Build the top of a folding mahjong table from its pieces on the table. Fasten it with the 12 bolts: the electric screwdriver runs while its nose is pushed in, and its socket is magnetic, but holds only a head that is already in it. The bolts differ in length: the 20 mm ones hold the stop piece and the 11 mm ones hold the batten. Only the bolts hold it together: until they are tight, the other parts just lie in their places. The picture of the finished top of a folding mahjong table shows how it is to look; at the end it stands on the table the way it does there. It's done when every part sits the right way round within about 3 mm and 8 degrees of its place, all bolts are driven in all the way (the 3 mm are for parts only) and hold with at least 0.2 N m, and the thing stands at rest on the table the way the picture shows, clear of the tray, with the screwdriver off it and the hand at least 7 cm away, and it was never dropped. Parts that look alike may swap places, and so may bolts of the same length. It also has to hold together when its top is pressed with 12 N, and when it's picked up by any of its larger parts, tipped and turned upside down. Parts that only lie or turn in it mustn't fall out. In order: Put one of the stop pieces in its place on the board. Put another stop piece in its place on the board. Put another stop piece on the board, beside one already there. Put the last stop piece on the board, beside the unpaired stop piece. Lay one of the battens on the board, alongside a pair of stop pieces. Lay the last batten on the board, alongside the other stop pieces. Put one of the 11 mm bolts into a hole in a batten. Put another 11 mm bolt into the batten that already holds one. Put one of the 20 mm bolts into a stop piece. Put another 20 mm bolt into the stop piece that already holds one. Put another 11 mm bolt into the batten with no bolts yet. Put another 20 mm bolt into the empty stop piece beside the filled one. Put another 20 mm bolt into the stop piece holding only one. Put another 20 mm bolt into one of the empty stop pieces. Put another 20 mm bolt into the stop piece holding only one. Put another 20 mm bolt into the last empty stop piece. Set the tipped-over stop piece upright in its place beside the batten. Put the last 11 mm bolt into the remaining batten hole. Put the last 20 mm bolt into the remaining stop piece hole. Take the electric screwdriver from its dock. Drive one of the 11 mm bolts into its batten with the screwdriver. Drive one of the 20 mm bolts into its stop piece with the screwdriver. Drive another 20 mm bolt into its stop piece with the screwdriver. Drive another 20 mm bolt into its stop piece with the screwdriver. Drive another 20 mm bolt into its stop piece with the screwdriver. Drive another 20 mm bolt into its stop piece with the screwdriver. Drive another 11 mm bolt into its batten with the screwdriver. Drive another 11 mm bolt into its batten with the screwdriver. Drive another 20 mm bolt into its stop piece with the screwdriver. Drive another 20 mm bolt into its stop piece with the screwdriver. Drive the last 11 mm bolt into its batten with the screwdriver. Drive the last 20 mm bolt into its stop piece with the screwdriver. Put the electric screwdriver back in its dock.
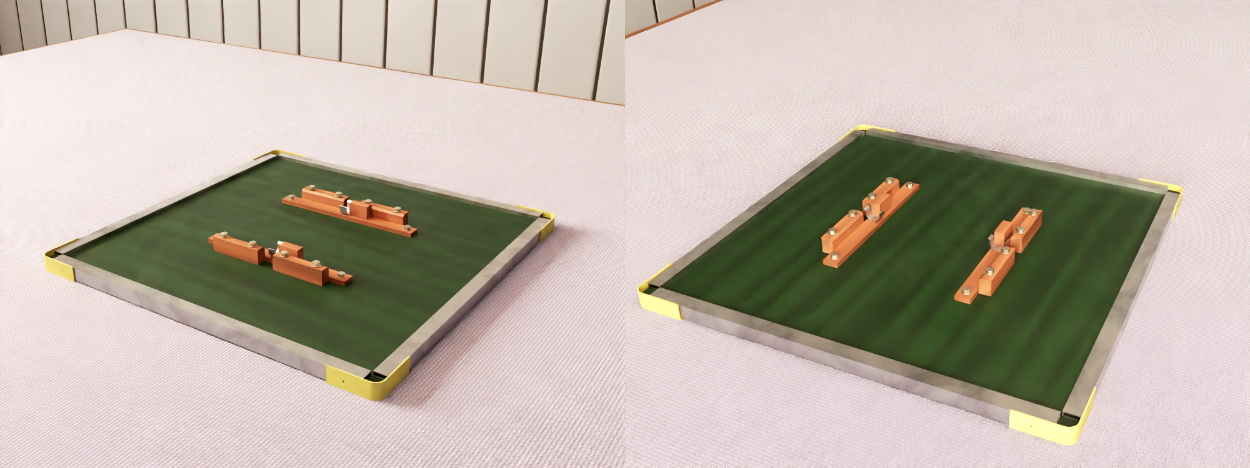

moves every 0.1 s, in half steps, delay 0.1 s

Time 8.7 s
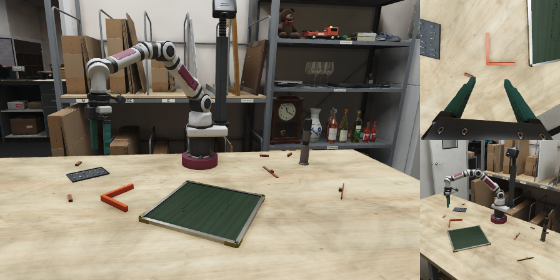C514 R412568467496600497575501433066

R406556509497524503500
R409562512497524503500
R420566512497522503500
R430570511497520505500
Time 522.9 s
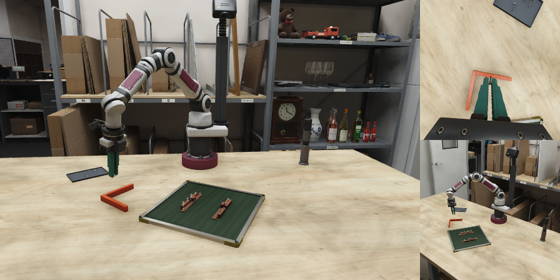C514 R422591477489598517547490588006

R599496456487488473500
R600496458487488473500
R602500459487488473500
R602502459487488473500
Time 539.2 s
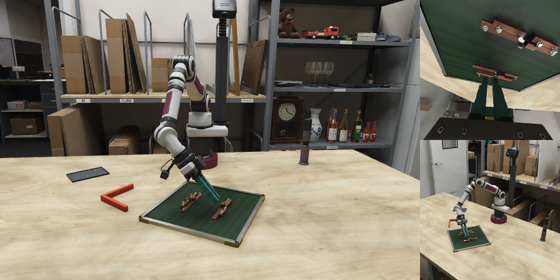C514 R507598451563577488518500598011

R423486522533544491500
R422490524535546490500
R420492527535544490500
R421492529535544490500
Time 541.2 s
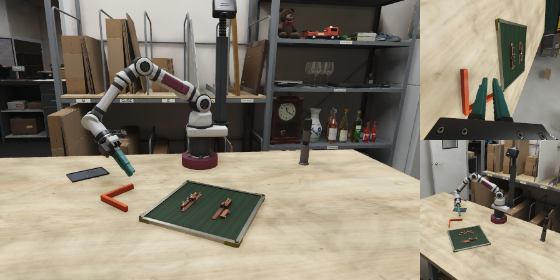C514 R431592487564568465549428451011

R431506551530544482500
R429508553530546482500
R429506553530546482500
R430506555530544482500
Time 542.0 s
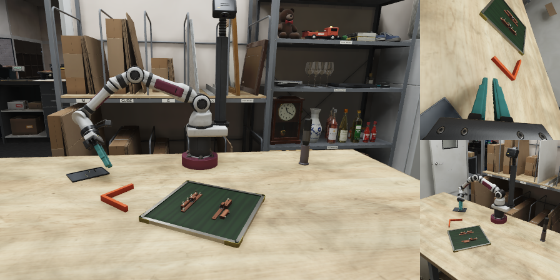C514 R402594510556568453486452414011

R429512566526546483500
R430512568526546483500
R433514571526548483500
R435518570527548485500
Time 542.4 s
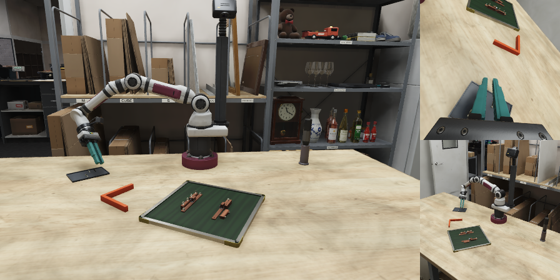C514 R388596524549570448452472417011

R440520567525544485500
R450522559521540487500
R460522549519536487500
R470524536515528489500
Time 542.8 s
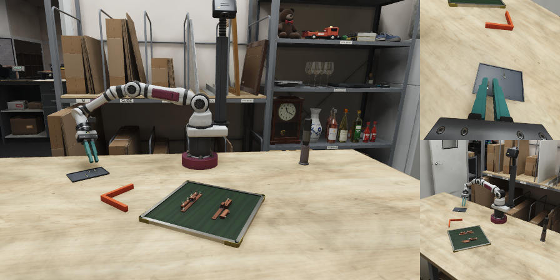C514 R377600537541573446427491432011

R480524523511520490500
R491518510507512496500
hold
hold
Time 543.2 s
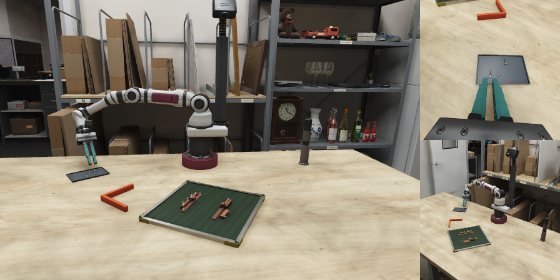C514 R374604541539575446419500442011

R500500500500500500500
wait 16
R501500497
R509502489
R514506480
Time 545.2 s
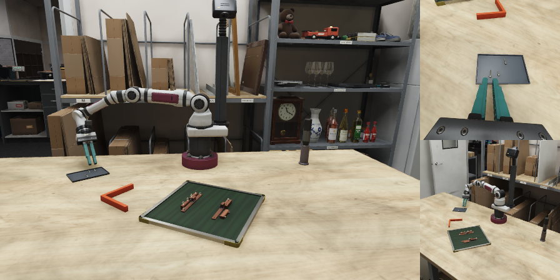C514 R374604541539575446419500442011

R518510477501502502500
R514512480
R509514489
R504514494
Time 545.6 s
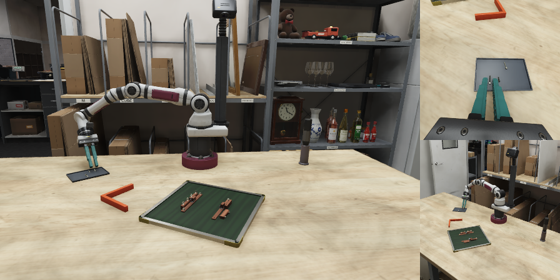C514 R377606537537575446418499443011

R501512497
R500508500500500500489
hold
hold
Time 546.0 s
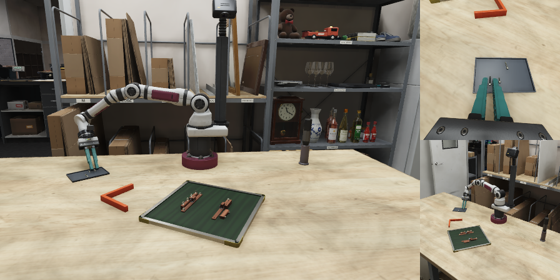C514 R377609536537575446418499443011

hold
hold
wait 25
R502498499
R503482497504500499500
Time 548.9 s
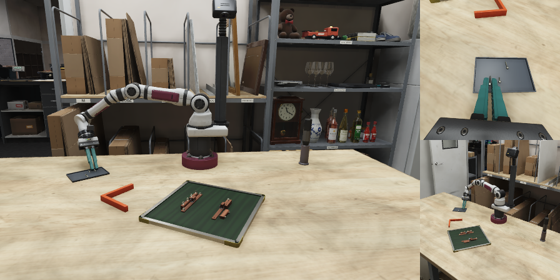C514 R377609536537575446418499443006

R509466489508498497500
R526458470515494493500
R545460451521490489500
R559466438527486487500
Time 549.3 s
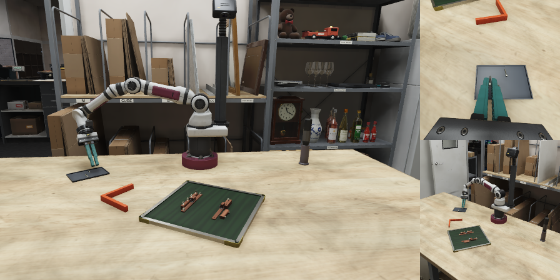C514 R381602532541578452419506441006

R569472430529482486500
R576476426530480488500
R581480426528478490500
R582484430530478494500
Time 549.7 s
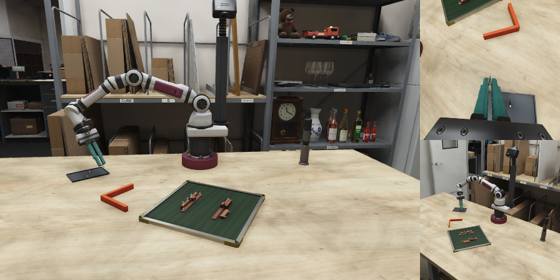C514 R395596518551582475428525435006

R583486434530478496500
R584486436532478500500
R585488438530476502500
R583490440528476507500
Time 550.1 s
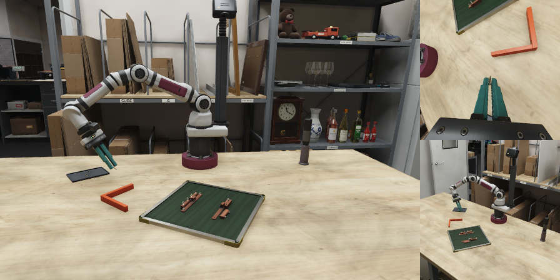C514 R412594504554584502439541432006

R586492441528476509500
R589492445527476512500
R590494447524474515500
R589494451522474520500
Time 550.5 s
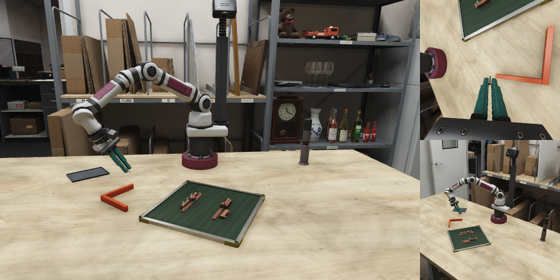C514 R429592492544585528448550431006

R590494455520474523500
R591496457518474523500
R591496457515474525500
R592498459511474526500
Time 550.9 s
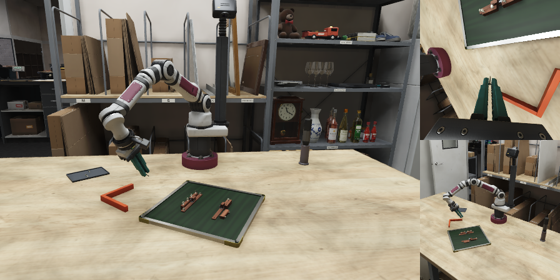C514 R448591482522585547453552429006

R592498460508474529500
R593500462506476530500
R595504464501476529500
R597506467497476528500
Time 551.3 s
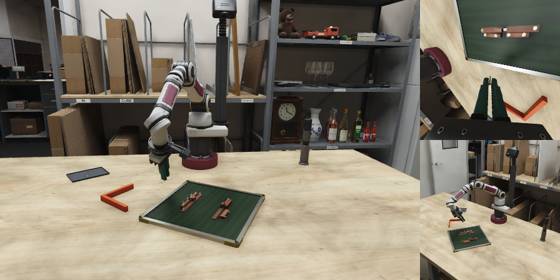C514 R467591474494584554456547423006

R597504469495474529500
R598504471493476528500
R599508475489476529500
R600510479484478529500
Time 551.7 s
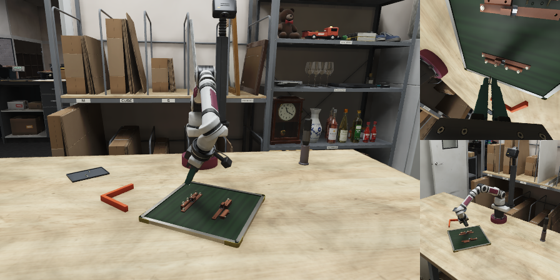C514 R487592468467582548462535414006

R601512481481478525500
R598514484480480522500
R590516486479482520500
R577518491480484517500
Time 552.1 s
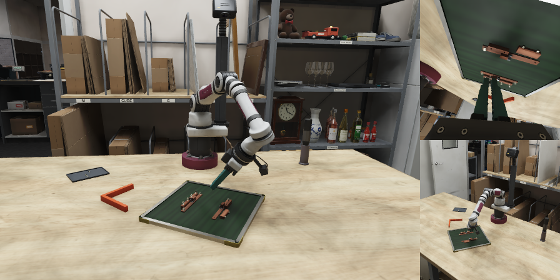C514 R508594464446578531471516406006

R563518493482488515500
R546520497486492513500
R531520498489494510500
R515514499
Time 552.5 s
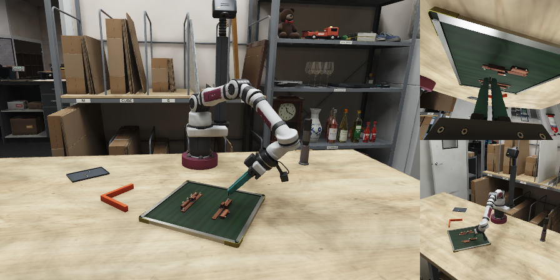C514 R520598463435574517477502403006

hold
hold
hold
hold
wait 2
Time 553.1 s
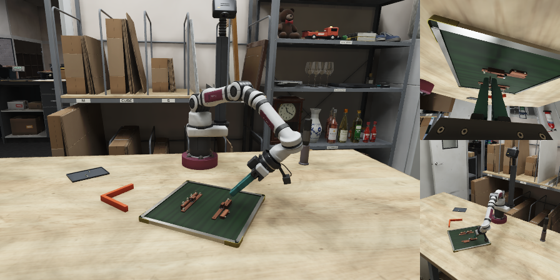C514 R521599463434574515478501402006

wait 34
R498502501
R496508501
R496510501
R498510501
R500508500
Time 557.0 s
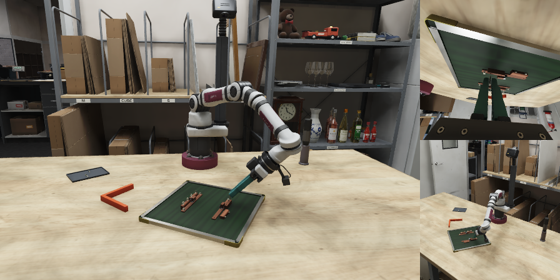C514 R520600463434573515478501402006

R500506500
R500504500
R500504500
R500506500
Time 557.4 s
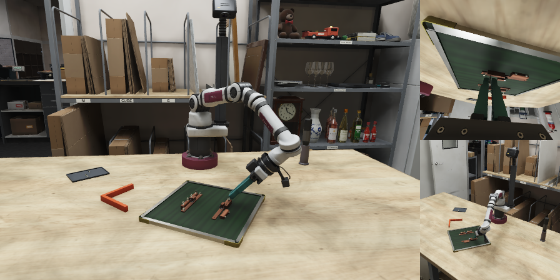C514 R520602463434574515478501402006

hold
R500504500
hold
hold
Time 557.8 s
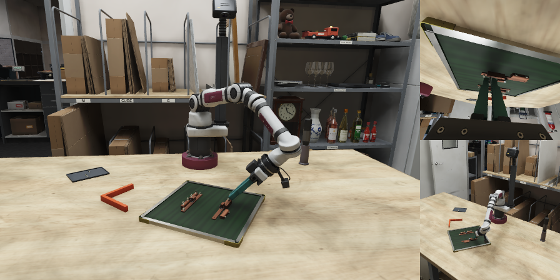C514 R520602463434574515478501402006

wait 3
R500502500
R500506500
R500510500
R500510500
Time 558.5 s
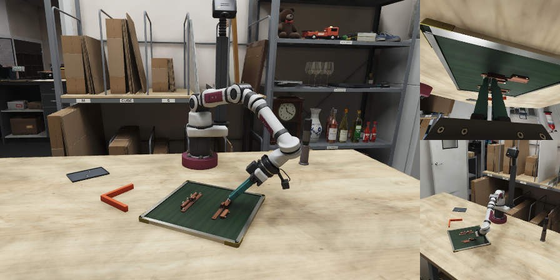C514 R520603463434573515478501402006

R500506500
hold
hold
hold
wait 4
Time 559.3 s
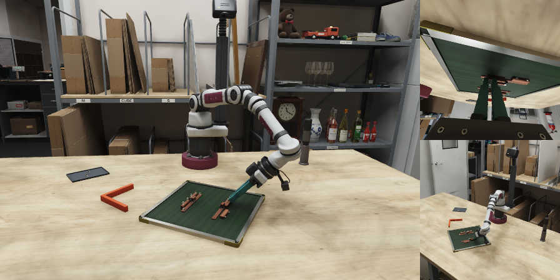C514 R520604463434574515478501402006

hold
hold
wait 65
R500500500500500500514
R500500500500500500505
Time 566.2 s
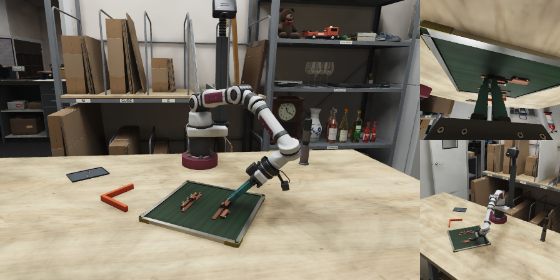C514 R520604463434574515478501402006

hold
hold
hold
R500490500
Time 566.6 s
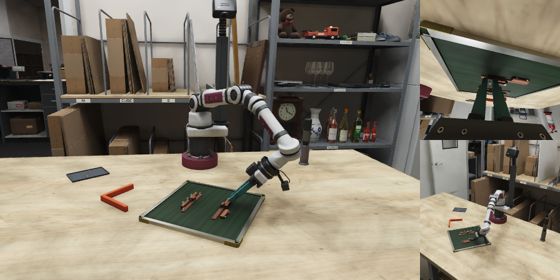C514 R520604463434574515478501402011

R500476500500500500513
R497470486498504494500
R493476467495510485540
R489488449492516477538
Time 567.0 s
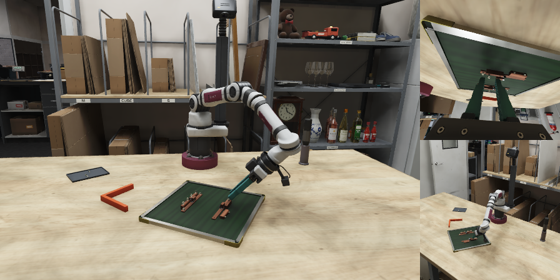C514 R520600461436576516476500403031

R488498441492518475500
R486506441492516475500
R487510448490514478500
R488514458492512482500
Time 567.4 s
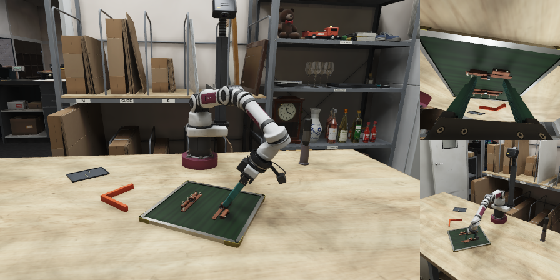C514 R517600450452586518465500406061

R492516469493508485500
R496514482497506491500
hold
R501502496
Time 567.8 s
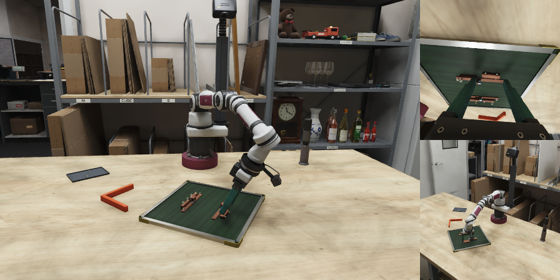C514 R516602445461590518459500409061

hold
hold
hold
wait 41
R500504500
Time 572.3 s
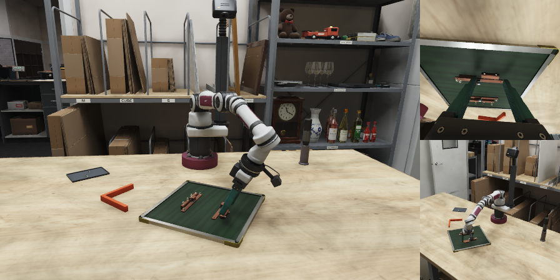C514 R516602444461591517459500409061

R500512500
R500520500498498501500
R500520500
R500516500
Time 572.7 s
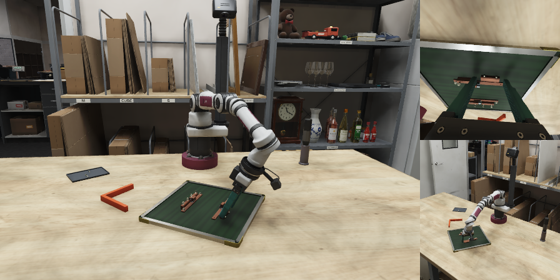C514 R516605444461590517460500408061

R500510500
R500506500499500498494
hold
hold
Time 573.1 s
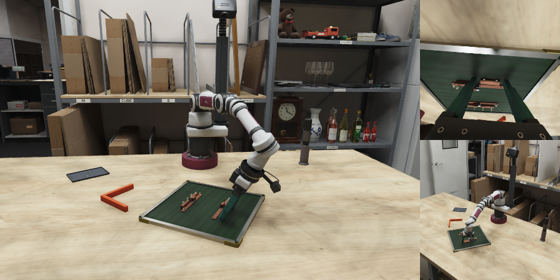C514 R516607445461591516460499408061

hold
hold
hold
hold
R500500500500500500494
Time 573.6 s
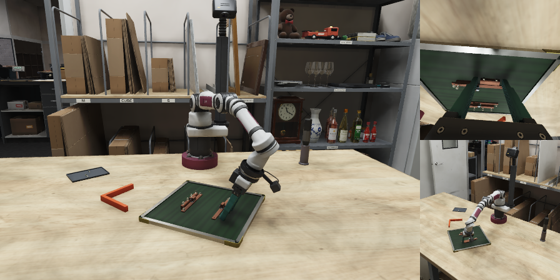C514 R516607444461591516460499408055

hold
R500500500500500500494
hold
R500500500500500500494
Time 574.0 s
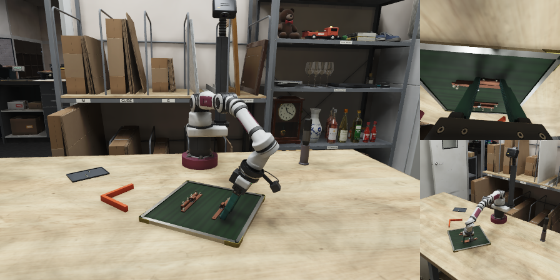C514 R516607444461591516460499408046

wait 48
R500490500502500499500
R498474501503498495500
R491458503508496485500
R475452508515492470500
